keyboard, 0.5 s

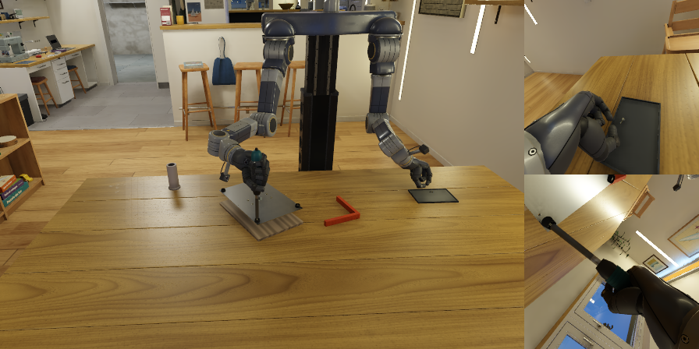R -21 460 861, 7 9 -99, 99 14 8, 0, tips 35 64 103, 20 38 68, 6 37 68, -10 33 63, -22 32 60. L 610 659 1202, 30 91 -29, -76 5 -65, 2, tips 18 -35 106, 18 -59 108, 7 -44 74, -10 -40 66, -21 -39 59. Base. Camera 677, -1 44 90, 100 2 0

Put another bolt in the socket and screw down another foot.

R> f4 L> x1
